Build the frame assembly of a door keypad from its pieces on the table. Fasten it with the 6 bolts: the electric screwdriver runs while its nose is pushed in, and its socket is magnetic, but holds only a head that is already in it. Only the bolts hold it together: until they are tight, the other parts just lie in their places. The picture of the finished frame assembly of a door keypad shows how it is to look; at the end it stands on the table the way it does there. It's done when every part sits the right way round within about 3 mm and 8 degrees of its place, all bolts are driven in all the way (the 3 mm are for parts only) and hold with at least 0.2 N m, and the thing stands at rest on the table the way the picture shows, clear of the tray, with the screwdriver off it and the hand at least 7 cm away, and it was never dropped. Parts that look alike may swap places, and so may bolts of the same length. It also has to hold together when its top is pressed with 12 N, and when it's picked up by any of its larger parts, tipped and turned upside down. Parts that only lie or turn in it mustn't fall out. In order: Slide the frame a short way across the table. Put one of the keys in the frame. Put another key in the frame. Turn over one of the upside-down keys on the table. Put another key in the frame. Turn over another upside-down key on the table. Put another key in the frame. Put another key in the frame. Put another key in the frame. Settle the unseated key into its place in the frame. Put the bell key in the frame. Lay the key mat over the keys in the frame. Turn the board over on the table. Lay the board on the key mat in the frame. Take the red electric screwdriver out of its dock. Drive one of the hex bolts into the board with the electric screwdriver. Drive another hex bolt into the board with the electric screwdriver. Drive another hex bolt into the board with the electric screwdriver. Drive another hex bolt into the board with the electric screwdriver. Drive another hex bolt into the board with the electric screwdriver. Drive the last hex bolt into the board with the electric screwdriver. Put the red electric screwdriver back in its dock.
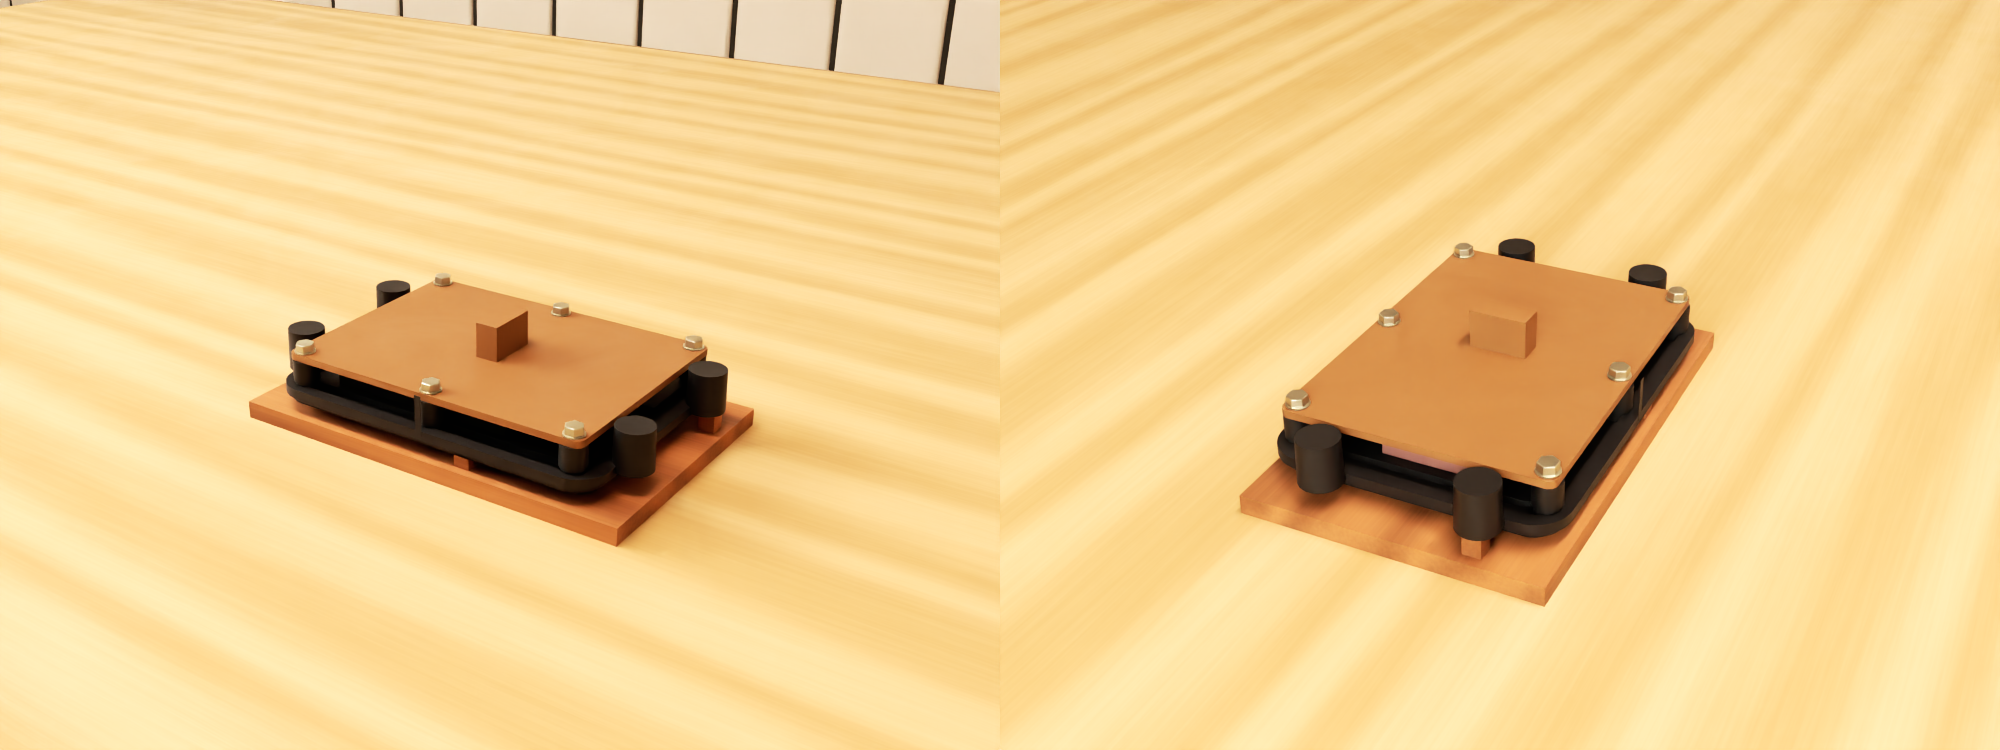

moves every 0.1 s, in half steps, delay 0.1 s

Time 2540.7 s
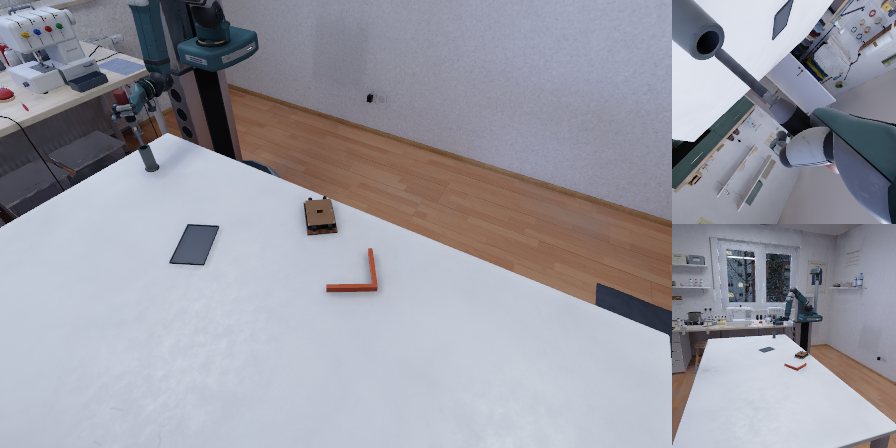C545 R329636505418500442558494419000t535565602i520540565m505540564e362548580

hold
hold
hold
hold
hold
hold
hold
hold
Rm500506495
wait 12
R500502500
R500510504
R500520506
R501530504
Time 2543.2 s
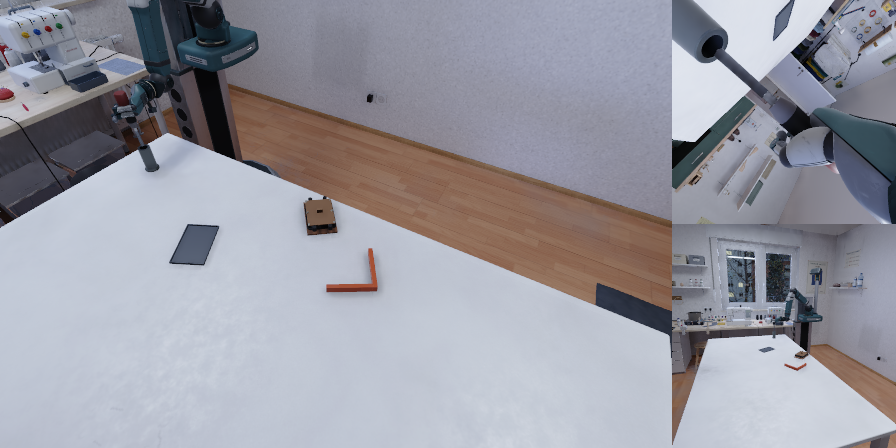C545 R329638506418500442558494419000t535565602i520540565m505540564e362548579

R501536502
R500538500
R500538500i501509493
R501538502
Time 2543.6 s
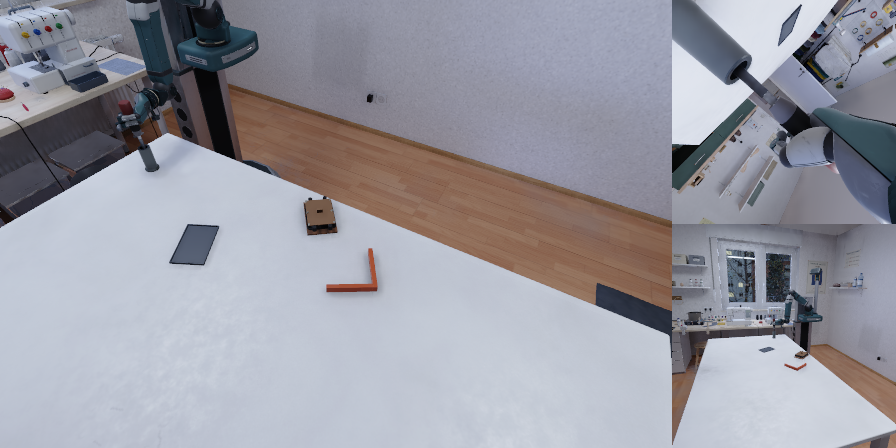C545 R329646506418500442558494419000t535565602i520540565m505540564e360555575

R501536502
R500532500
R499526498i501509494
R500516500m500506496
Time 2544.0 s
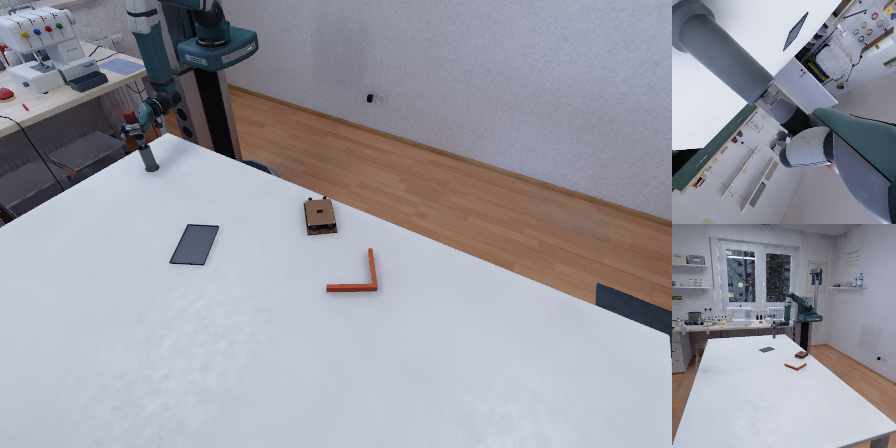C545 R329653506418500442558494419000t535565602i520540564m505540563e359562570

hold
hold
hold
R500498500
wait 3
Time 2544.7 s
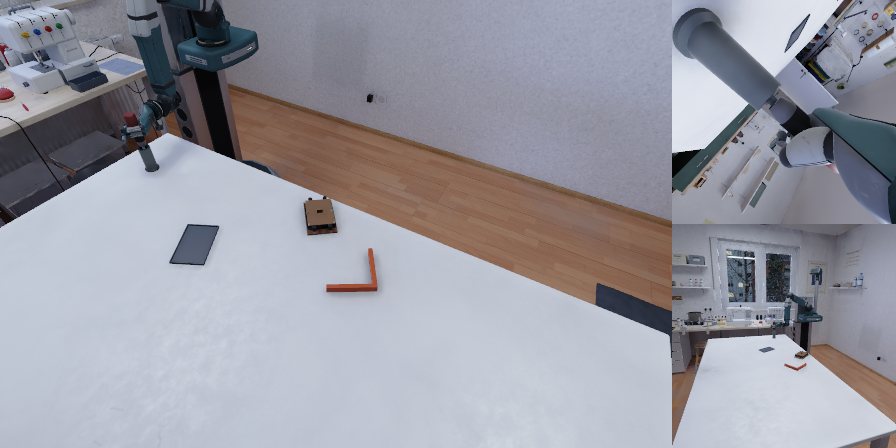C545 R329655506418500442558494419000t535565602i520540564m505540564e359564570

R500500500
R500504500
R500508500
R500508500
R500506500
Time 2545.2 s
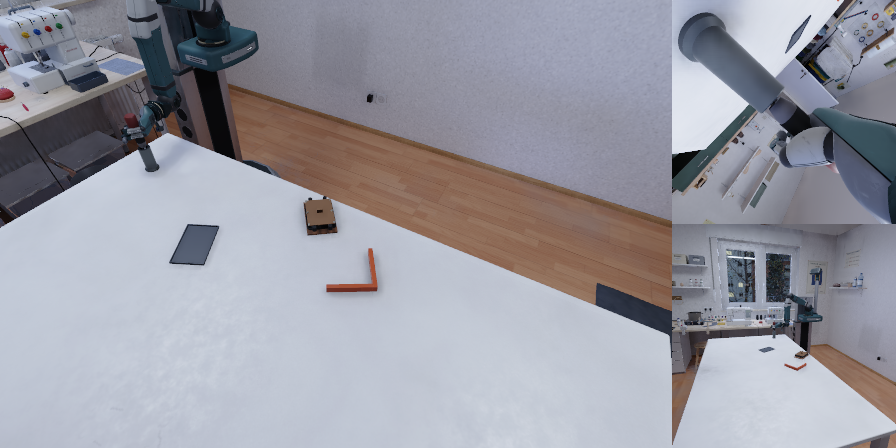C545 R329656506418500442558494419000t535565602i520540564m505540564e358565569

R501506502
R501508502
R500510500
R500508500i502509494m501506496
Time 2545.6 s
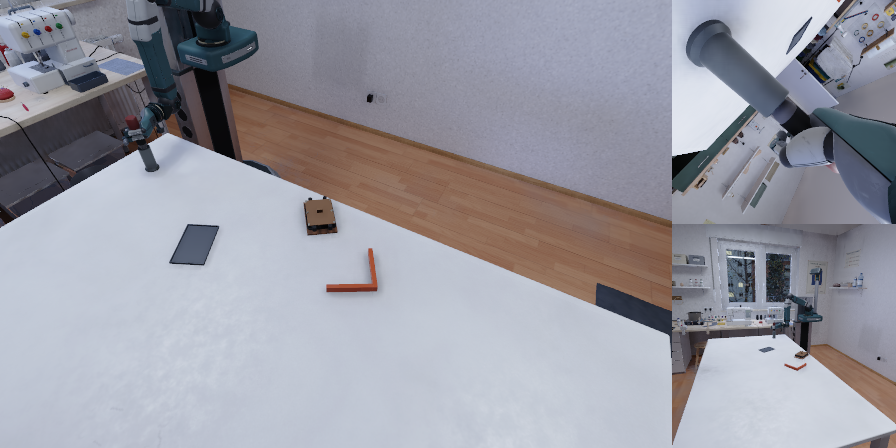C545 R329658506418500442558494419000t535565602i520540564m505540564e358567568

hold
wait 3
Ri501509494
hold
hold
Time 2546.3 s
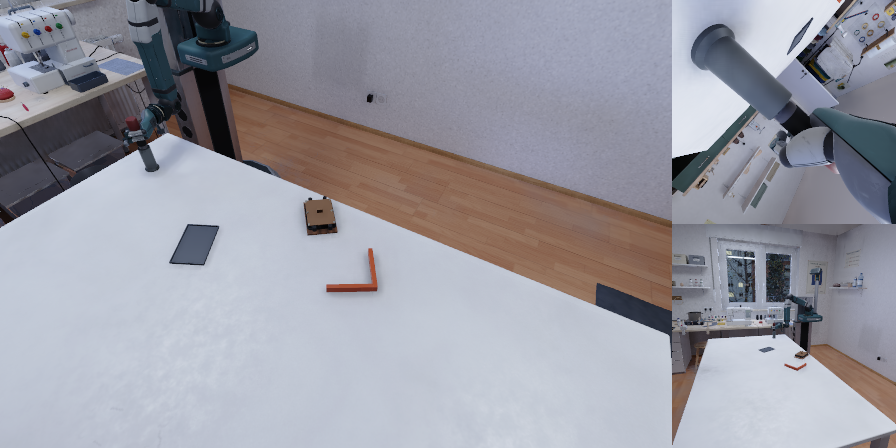C545 R329659506418500442558494418000t535565602i521540565m506540564e358568568

Rm500506495
Ri500501500m499500501
Rt499494506i499496513m499498505
Rt499477518i500504540m499503528
Rt492451523i501533558m499531553
Rt483436515i504561548m499554553
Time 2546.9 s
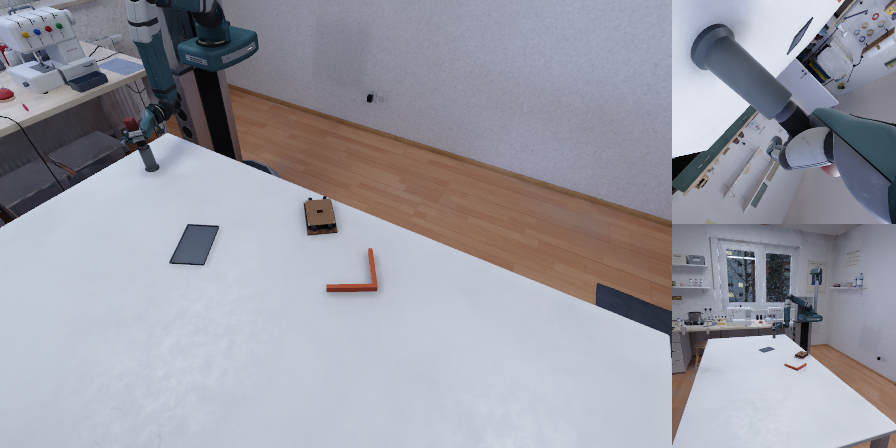C545 R329659506418500442558494418000t535551615i519537591m505538581e358568568

Rt487447504i502556521m499562532
Rt488468497i499538500
Rt493486497m500521500
Ri499508498
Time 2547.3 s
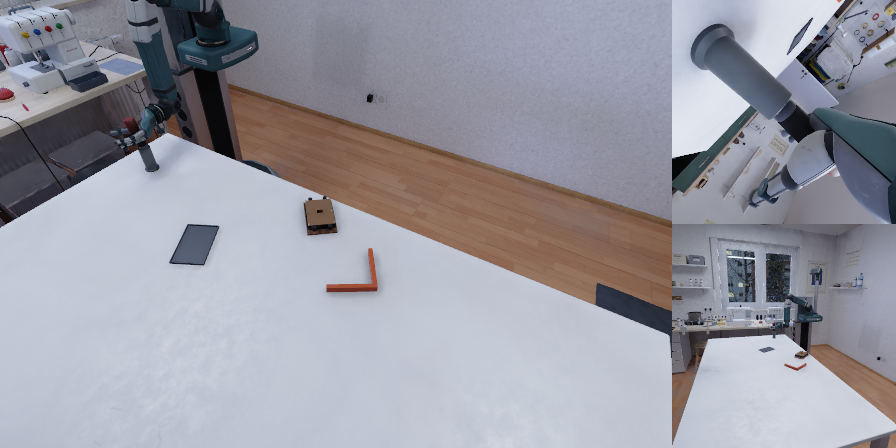C545 R329659506418500442558494418094t518491624i522601626m504601626e358568568

hold
Ri500501500
hold
hold
R508500505
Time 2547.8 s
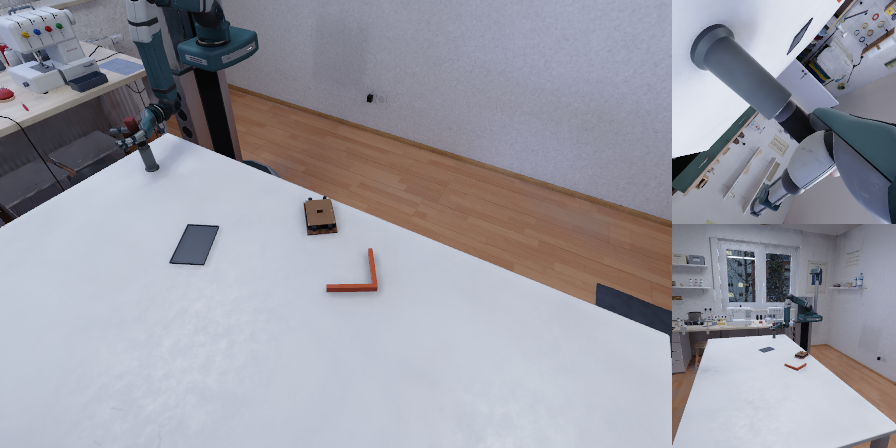C545 R329659506418500442558494419096t515488623i521606624m504606626e358568568

R526502513500496500500
R542502520500494500500
R547500523500492500500
R548498525500492500500
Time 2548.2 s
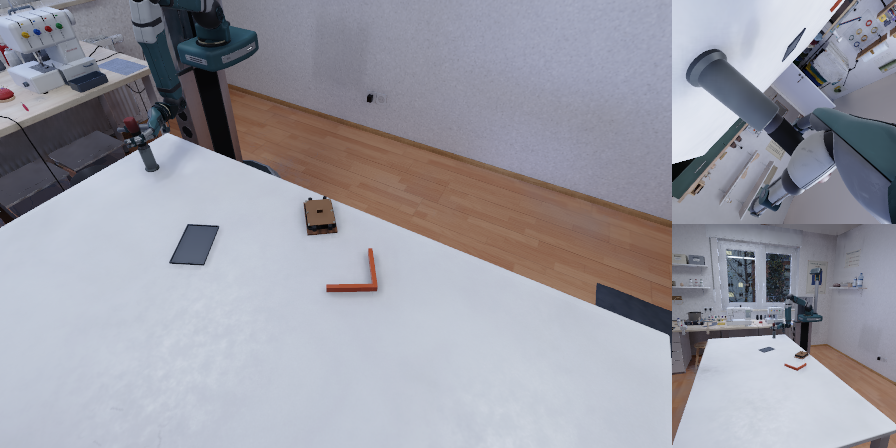C545 R336659509421501439561494421096t515488623i521606624m504606626e360567567

R549500528500492500500
R547500529500492500500
R547500527498492501500
R545500528498492501500
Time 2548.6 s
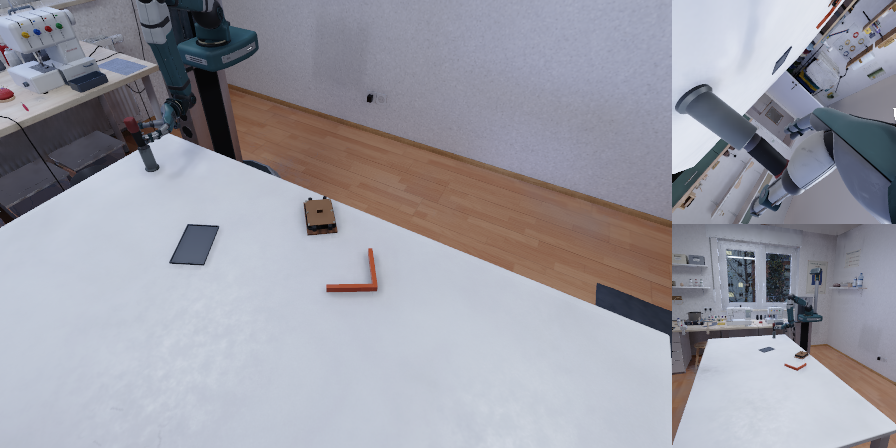C545 R347659515425501434566494425096t515488623i521606624m504606626e365567566

R546500530501490502500
R543498529501492502500
R535500525500492500500
R524502519
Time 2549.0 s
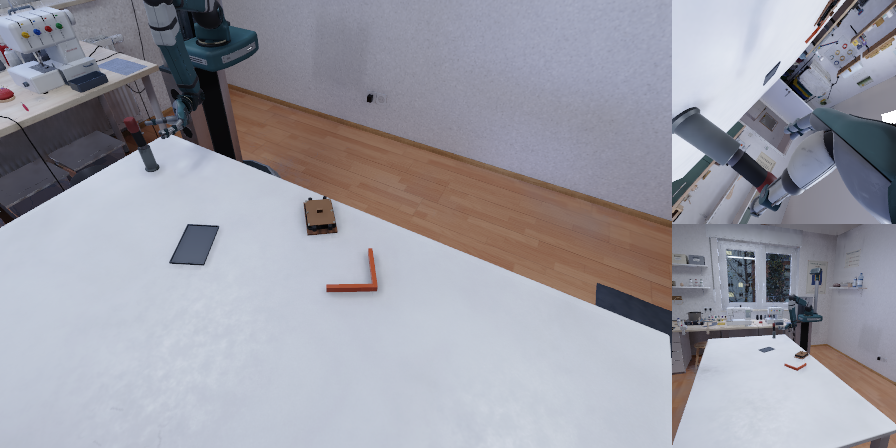C545 R356658521429500429571495429096t515488623i521606624m504606626e370568565

R512500510
hold
hold
R499500498500500500500
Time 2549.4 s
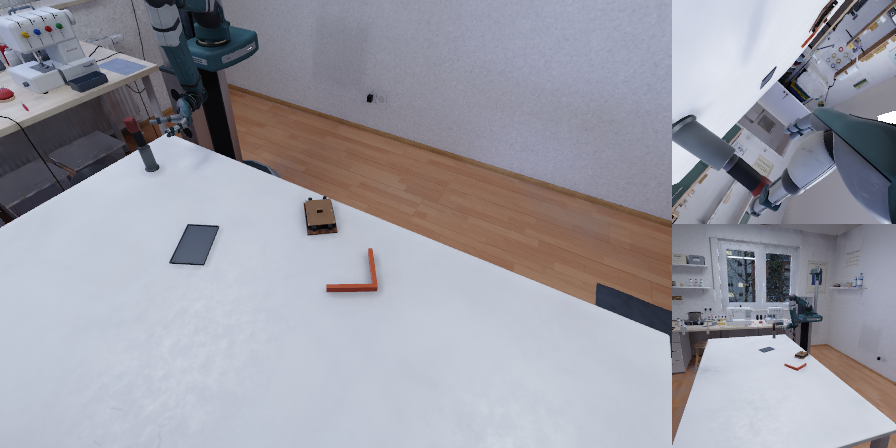C545 R359659523430501428572495431096t515488623i521606624m504606626e372568564

hold
R500500500
hold
hold
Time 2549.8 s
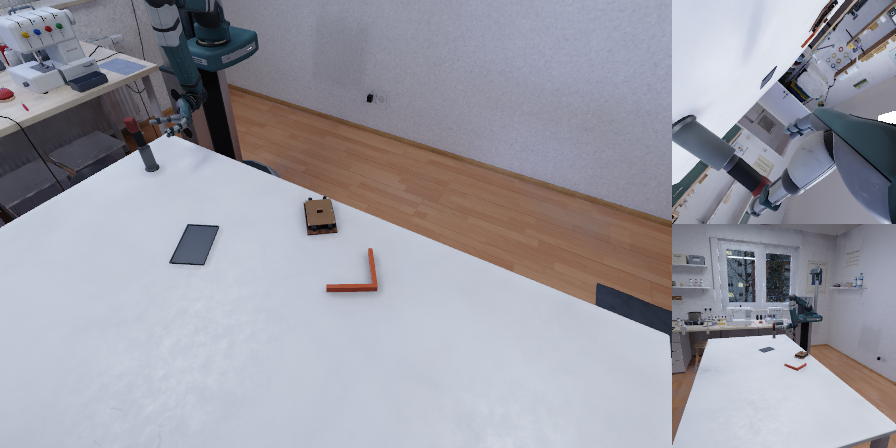C545 R359659523430501428572495431096t515488623i521606624m504606626e372568564

hold
hold
hold
hold
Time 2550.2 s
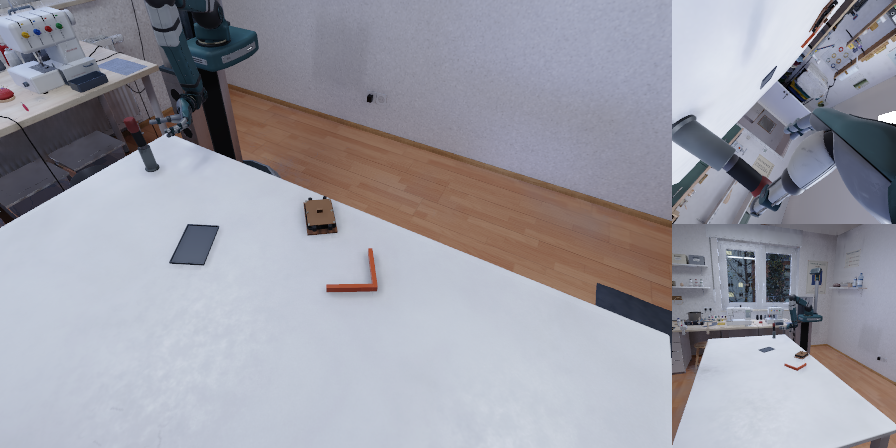C545 R359659523430501428572495431096t515488623i521606624m504606626e372568564

done
